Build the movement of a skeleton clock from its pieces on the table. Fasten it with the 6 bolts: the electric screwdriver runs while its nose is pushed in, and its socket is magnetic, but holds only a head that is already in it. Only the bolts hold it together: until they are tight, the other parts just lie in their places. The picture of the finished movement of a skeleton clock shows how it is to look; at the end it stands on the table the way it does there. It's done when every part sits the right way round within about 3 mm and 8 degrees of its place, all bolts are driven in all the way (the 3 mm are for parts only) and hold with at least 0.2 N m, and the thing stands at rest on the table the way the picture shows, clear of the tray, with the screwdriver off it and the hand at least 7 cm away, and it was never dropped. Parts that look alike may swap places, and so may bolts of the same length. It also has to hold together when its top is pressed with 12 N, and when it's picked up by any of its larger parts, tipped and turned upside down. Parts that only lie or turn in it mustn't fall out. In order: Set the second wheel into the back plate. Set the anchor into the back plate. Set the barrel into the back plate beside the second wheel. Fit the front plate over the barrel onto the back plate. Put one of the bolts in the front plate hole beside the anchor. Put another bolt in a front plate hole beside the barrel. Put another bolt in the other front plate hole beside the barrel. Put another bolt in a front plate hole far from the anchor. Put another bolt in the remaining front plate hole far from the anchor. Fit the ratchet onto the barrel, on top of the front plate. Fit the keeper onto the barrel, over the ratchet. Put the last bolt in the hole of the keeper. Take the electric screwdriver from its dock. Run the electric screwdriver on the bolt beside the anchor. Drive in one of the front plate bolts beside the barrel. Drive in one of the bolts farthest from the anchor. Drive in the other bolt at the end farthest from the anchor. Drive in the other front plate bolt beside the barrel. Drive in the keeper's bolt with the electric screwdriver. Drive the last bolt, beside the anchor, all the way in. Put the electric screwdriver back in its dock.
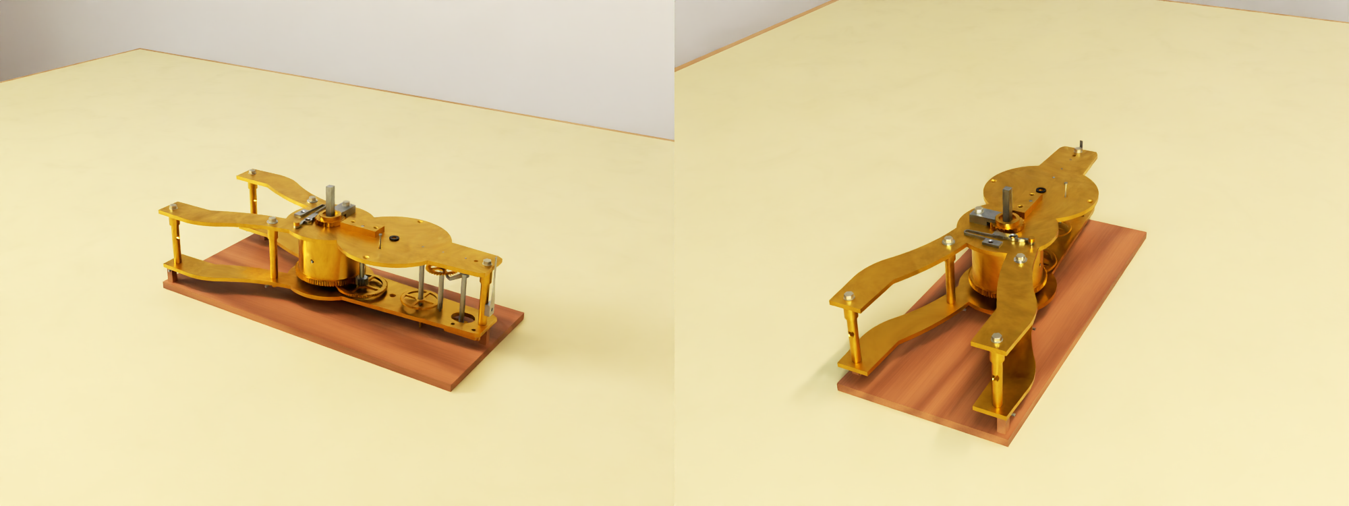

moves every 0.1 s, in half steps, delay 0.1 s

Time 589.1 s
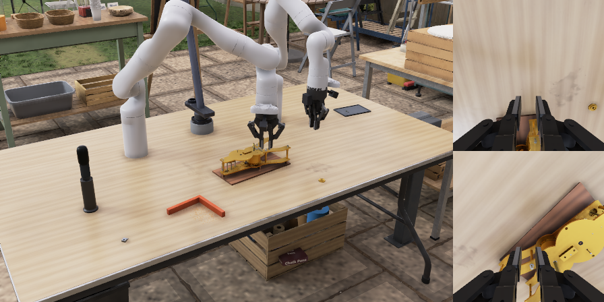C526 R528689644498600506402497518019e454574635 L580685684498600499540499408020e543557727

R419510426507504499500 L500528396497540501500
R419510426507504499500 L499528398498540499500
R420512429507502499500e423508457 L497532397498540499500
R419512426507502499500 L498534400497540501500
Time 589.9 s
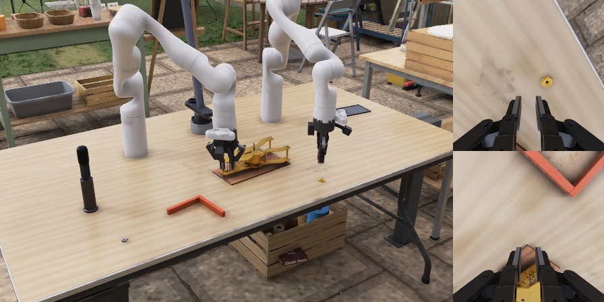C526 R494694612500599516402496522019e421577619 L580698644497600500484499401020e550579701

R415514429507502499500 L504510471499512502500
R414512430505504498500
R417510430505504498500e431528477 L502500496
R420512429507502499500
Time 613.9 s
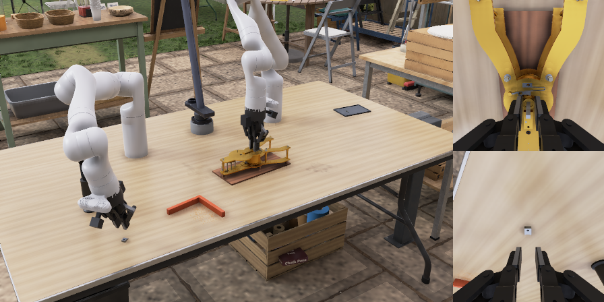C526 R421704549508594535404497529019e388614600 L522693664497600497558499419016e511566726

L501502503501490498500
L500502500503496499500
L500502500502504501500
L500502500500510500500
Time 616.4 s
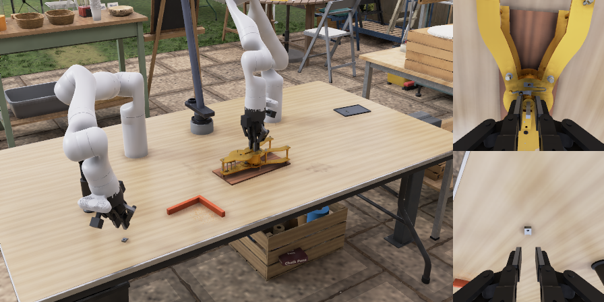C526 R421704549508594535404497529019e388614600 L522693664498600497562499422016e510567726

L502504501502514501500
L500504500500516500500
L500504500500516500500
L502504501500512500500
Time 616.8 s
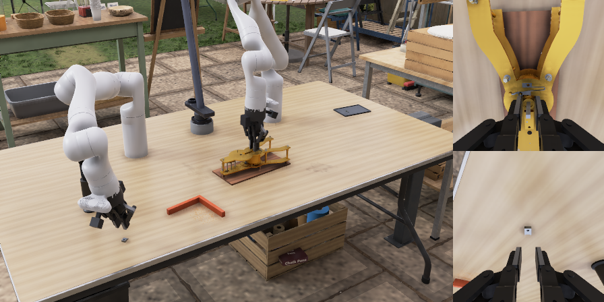C526 R421704549508594535404497529019e388614600 L521693665497600498553499415016e511566726

L502504501500504500500
L502504501500494500500
L502504501500490500500
L502504501501490498500
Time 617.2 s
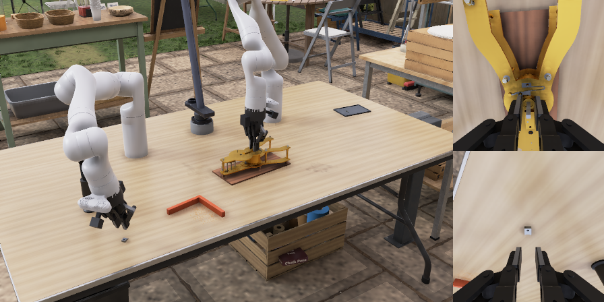C526 R421704549508594535404497529019e388614600 L521693665497600497554499416016e512566726

L502504501501492498500
hold
hold
hold
hold
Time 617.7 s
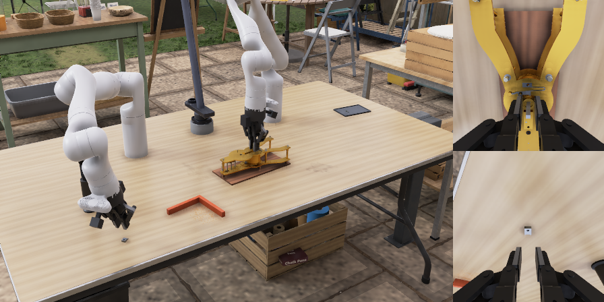C526 R421704549508594535404497529019e388614600 L521693664498600497558499418016e511567726

hold
hold
hold
hold
hold
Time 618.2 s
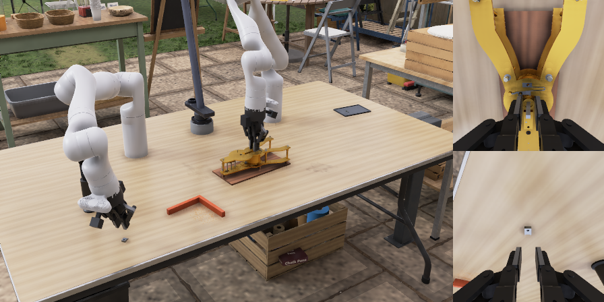C526 R421704549508594535404497529019e388614600 L521693664498600497558499418016e511566726

hold
hold
hold
hold
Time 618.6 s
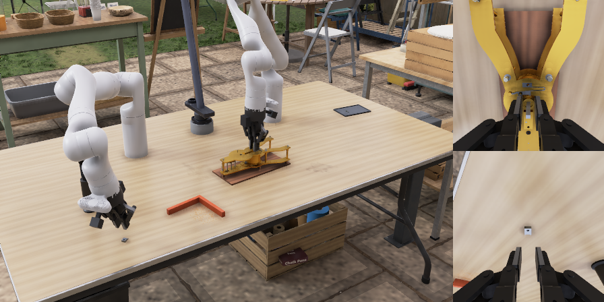C526 R421704549508594535404497529019e388614600 L521693664498600497558499418016e511566726

hold
hold
hold
hold
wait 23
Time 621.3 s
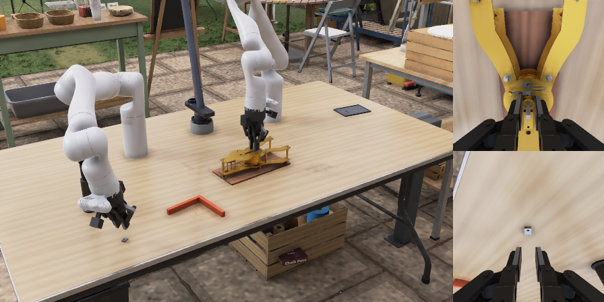C526 R421704549508594535404497529019e388614600 L521693664498600497558499418016e511566726

hold
hold
hold
hold
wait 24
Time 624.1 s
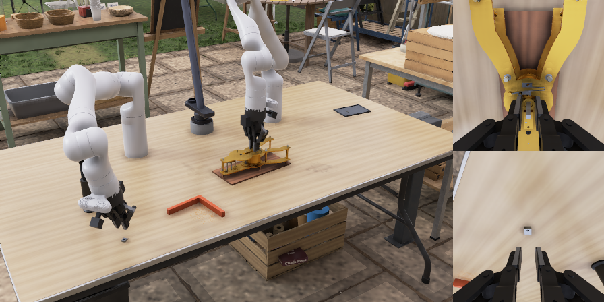C526 R421704549508594535404497529019e388614600 L522693664498600497558499418016e511566726

hold
hold
hold
hold
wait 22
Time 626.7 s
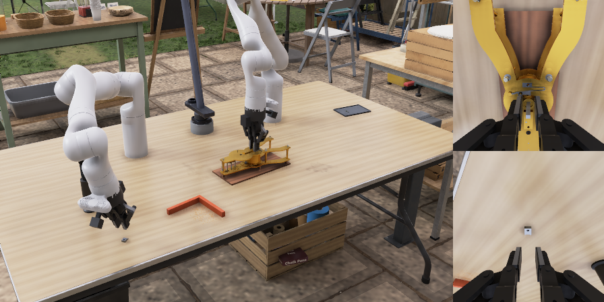C526 R421704549508594535404497529019e388614600 L522693664498600497558499418016e511566726

hold
hold
hold
hold
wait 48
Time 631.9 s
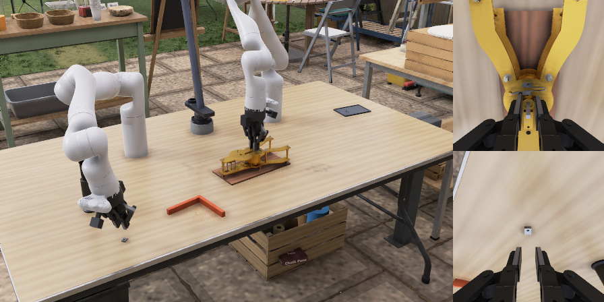C526 R421704549508594535404497529019e388614600 L522693664498600497558499418016e511566726

hold
hold
hold
hold
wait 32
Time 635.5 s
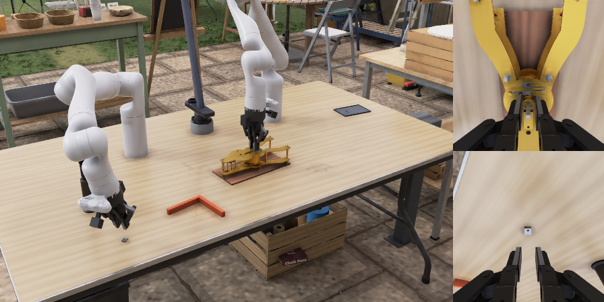C526 R421704549508594535404497529019e388614600 L522693664498600497558499418016e511566726

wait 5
L502504501500500500515
L502504501500500500506
hold
hold
hold
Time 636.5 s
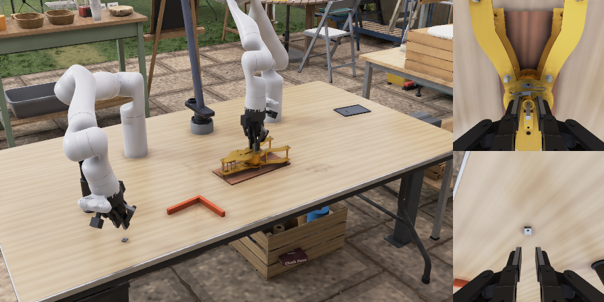C526 R421704549508594535404497529019e388614600 L522693665498600497558499418022e511566726

hold
R500504500 L500500500
R501512503 L500494500
R502520505 L500482500
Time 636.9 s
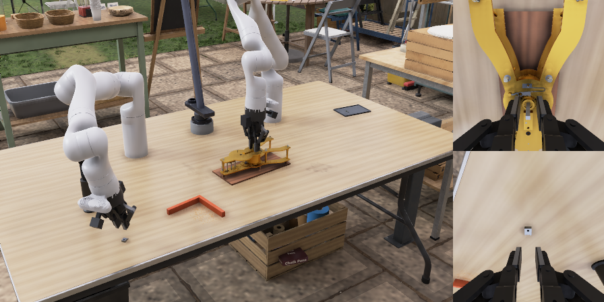C526 R422704549508594534404497529019e388614600 L522693665498600497558499418022e511566726

R503526506 L496466498
R503528508e489512499 L496458498
R503532508 L498458499
R501528507 L502464501
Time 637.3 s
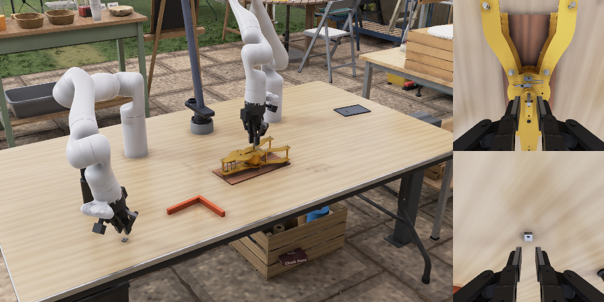C526 R422711551508593535404497529019e386616599 L521685665498600497558499418022e512563730

R503520506 L502474501
R503514506 L500486500
R503512506
R503508504
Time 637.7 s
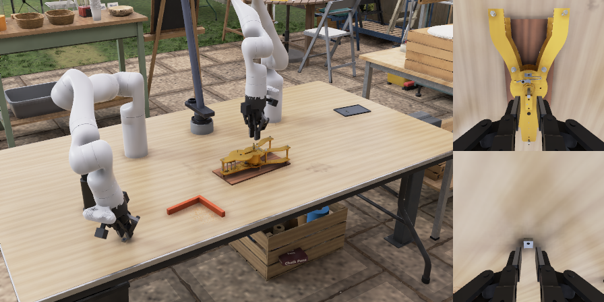C526 R423714552508593535404497529019e385617599 L522682665498600497558499418022e513562731

R501506503
hold
hold
R500500500500500500481
hold
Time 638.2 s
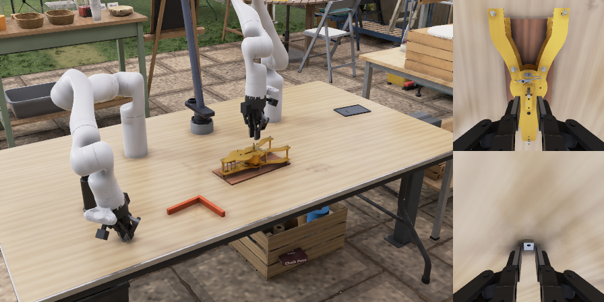C526 R423715553508594535404497529019e385617599 L522682665498600497558499418022e513562731

hold
hold
hold
hold
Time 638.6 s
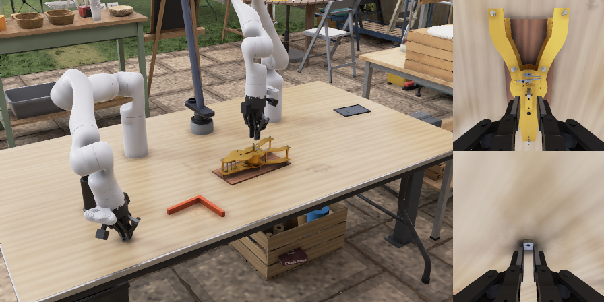C526 R423715553508594535404497529011e385617599 L522682665498600497558499418022e513562731

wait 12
L497500501499500502497
R500494500 L496498500496500507507
R499488502 L491494500491502513500
R503478504497504501500 L486486502482502527500
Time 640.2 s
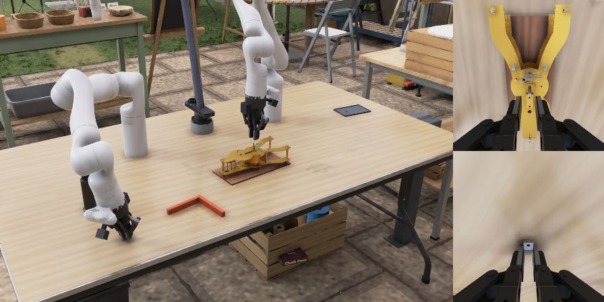C526 R423715553508593535404497529011e385617599 L521682665494600495557499418019e514561732

R506476505495510502500 L481480501477502535500
R511478510494514503500 L484478501478500534500
R510484514494516503500 L483482502481500528500
R509486518492516503500 L486484502483502525500
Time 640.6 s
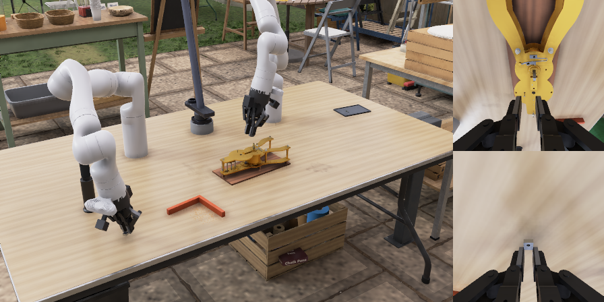C526 R425710555508595530408496538011e382608603 L517677665471593479557500418019e529553738

R508486515492518503500 L488484501483502525500
R511488517492520503500e498446526 L488486501483500525500
R514492521491520504500e513438527 L489486503484500526500
R514492521490522506500 L487484502485502524500
